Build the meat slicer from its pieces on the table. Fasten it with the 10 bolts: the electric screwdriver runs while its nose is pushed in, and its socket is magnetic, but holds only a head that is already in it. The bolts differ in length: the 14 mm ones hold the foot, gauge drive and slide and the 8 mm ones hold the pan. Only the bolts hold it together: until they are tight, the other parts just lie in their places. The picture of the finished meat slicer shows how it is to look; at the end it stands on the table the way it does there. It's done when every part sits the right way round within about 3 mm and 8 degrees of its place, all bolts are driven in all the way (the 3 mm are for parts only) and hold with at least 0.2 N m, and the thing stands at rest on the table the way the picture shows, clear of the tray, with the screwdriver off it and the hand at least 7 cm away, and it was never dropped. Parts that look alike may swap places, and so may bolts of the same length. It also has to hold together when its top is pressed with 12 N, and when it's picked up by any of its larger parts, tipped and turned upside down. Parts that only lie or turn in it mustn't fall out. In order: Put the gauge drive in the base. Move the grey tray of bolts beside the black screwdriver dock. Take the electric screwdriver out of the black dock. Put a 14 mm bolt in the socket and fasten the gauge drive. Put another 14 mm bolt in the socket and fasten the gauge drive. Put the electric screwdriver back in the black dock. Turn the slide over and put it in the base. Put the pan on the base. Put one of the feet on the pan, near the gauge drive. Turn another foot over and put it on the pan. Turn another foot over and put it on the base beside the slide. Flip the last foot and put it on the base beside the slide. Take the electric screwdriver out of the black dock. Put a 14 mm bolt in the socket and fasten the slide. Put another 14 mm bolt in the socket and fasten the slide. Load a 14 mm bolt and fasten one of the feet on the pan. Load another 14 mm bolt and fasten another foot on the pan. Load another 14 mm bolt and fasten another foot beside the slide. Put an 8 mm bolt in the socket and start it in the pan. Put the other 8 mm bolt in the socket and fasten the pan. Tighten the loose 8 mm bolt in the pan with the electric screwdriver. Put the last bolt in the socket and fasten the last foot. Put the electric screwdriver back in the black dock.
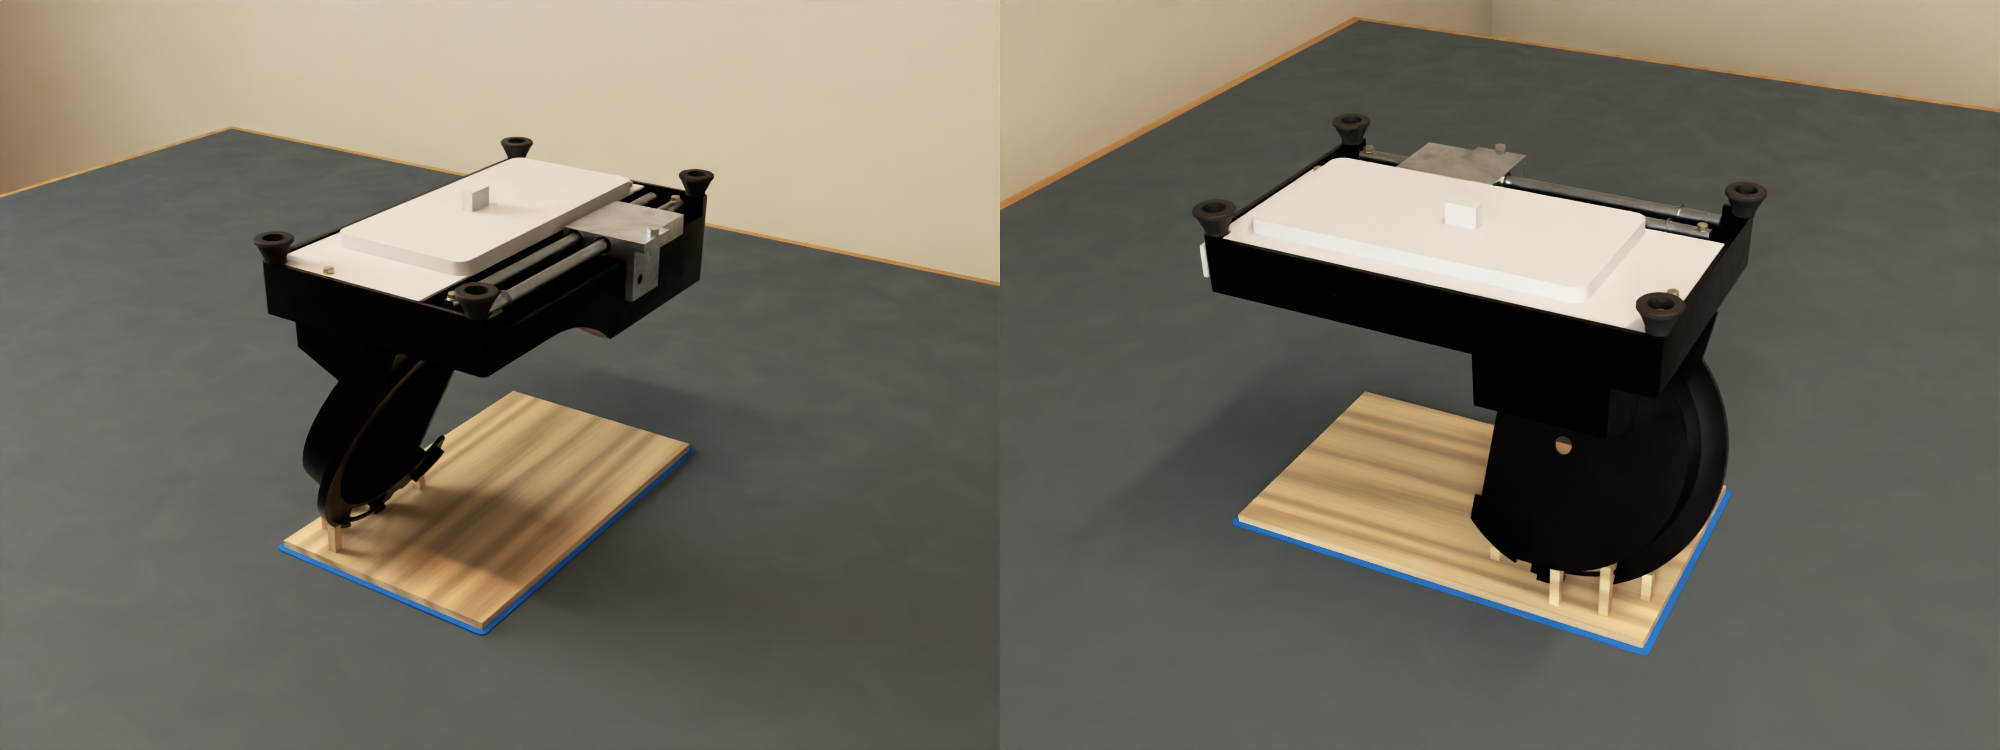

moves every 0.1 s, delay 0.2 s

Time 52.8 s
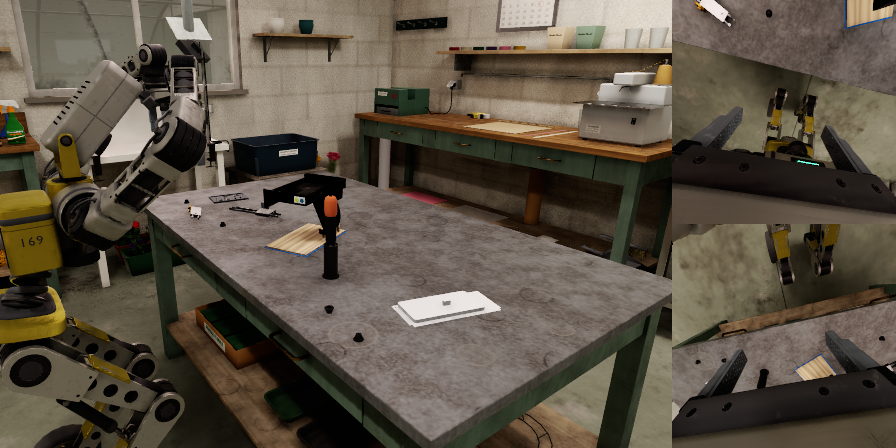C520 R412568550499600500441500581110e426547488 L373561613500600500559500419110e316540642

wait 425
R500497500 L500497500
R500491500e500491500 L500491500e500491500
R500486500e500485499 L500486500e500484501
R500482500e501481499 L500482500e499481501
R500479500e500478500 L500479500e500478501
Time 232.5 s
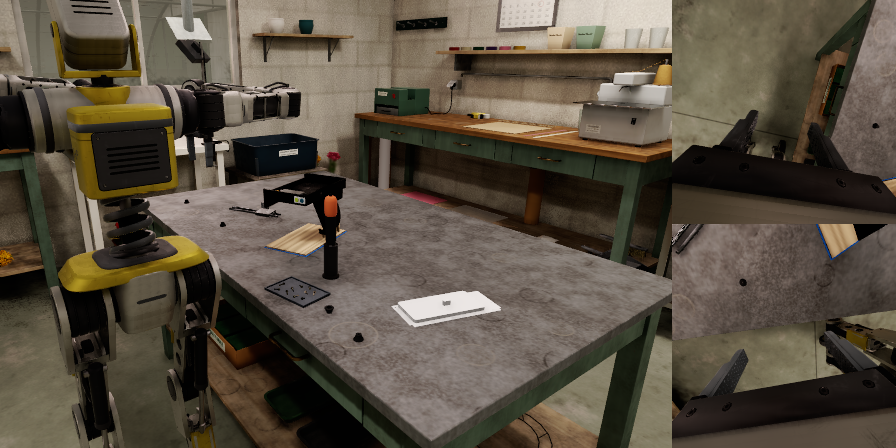C520 R399585624500600500565500424107e466537608 L324583603484597520579500561070e290523536

B458500502
R500500500500501500500 B464500502
B471500502
L500501501500501500500 B478500501
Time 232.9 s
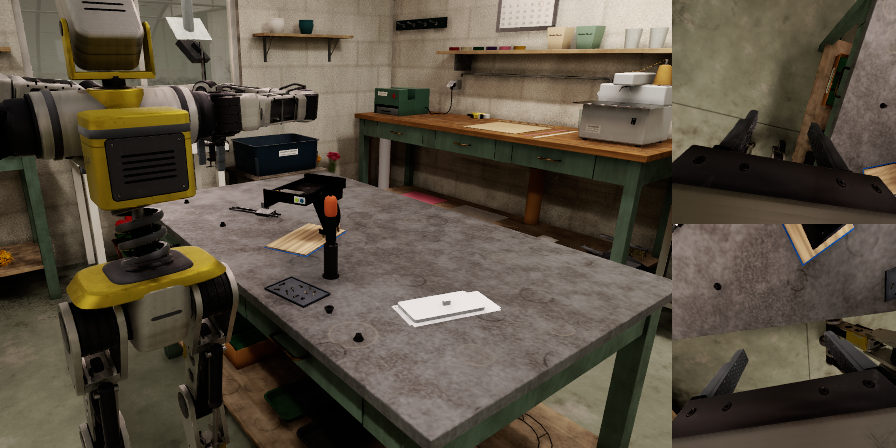C520 R411585608500600500566500425107e479537591 L336583586484597520579500561070e303523518

R501501501 B485500500
L501501502 B492500500
B498500498
R502500500 L502501502 B501500493
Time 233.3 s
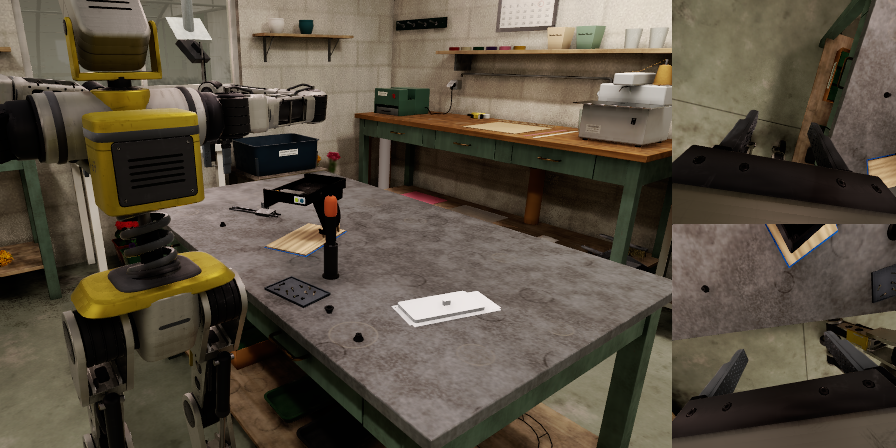C520 R416585601500600500566500424107e485537583 L341583579484597521579500561070e309523509

R507500500500502500500 L505500503500502500500 B500500486
R511500499500503500500 L509500505500503500500 B500500478
R513500498500503500500 L512499506500503500500 B500500471
R513500499500503500500 L512500507500503500500 B500500465
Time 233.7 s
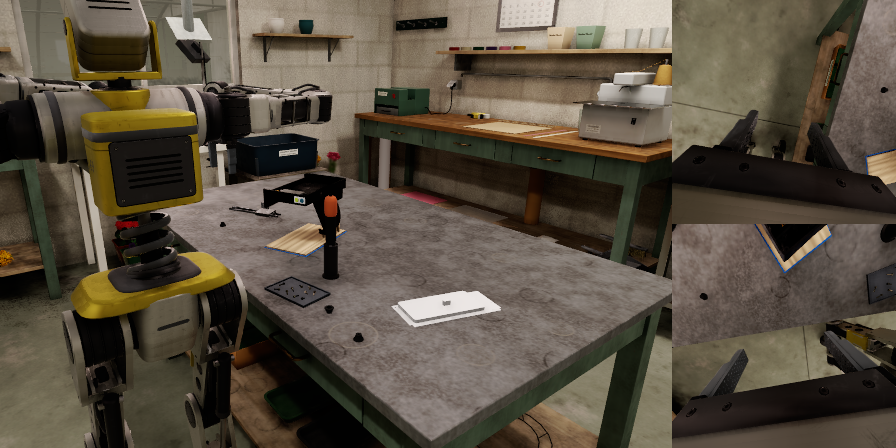C520 R422585600500600500562500421107e489537580 L346583583485597521582500557070e311523512

R513500498500503500500 L511500506500503500500 B499500459
R513500496500503500500 L511499505500503500500 B499500452
R513500496500503500500 L512500504500503500500 B500500446
R511500497500502500500 L511500504500502500500 B500500441
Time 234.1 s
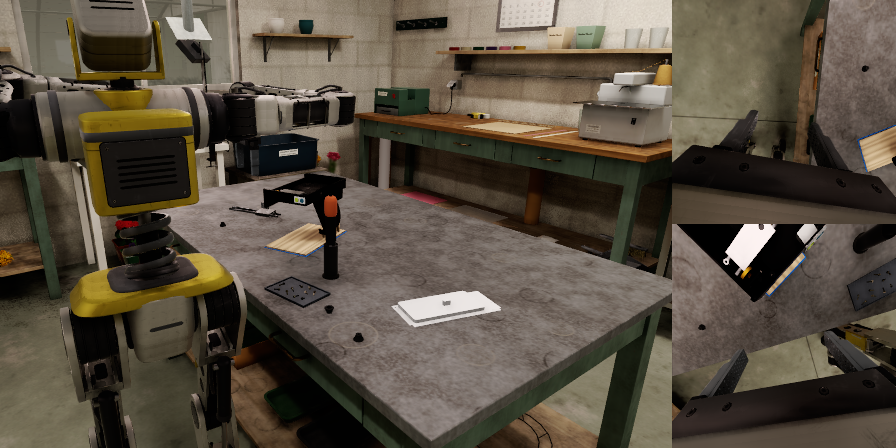C520 R442585596500600500548500412107e504537567 L364583591489597523590500543070e319524525

R509500497500502500500 L510500503500502500500 B500500437
R509500495500502500500 L509500501501502500500 B500500433
R508500495500502500500 L509500501501502500500 B500500428
R508500496499502500500 L509500501500502500500 B500500425
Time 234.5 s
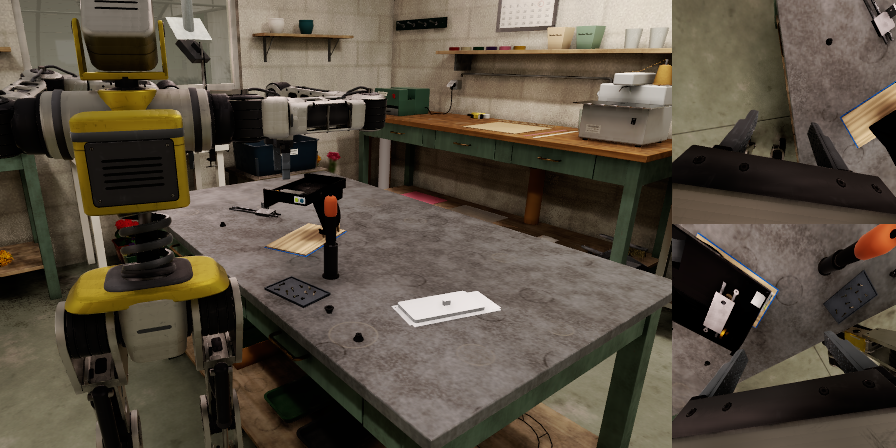C520 R468585586500600501528501404107e521537543 L391583598494597525598500522070e333524541

R507500496499502500500 L508500500500502500500 B500500422
R505500496500502500500 L506500499500502500500 B500500420
R503500496 L504500499 B500500419
R502500497 L503500499500501500500 B500500418
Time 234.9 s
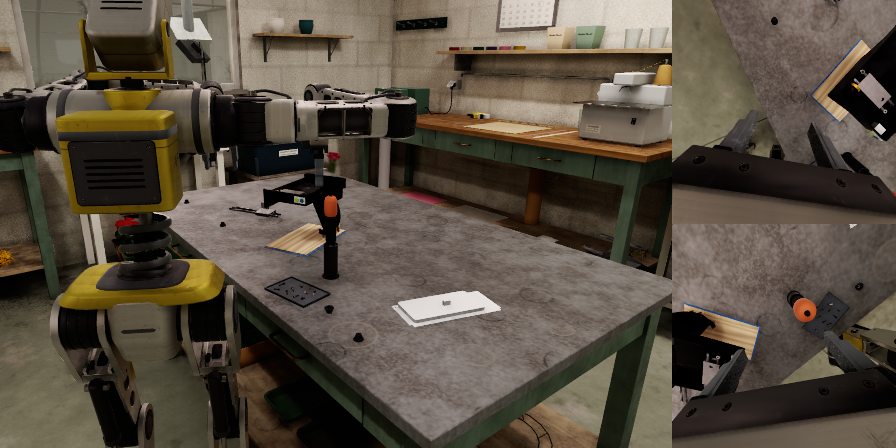C520 R494585566500600500501500400107e534536512 L424583598501597526600500496070e353525556

R502500498 L502500500 B500500418
L502500500 B500500418
B500500419
R499500501 L499500500 B500500421
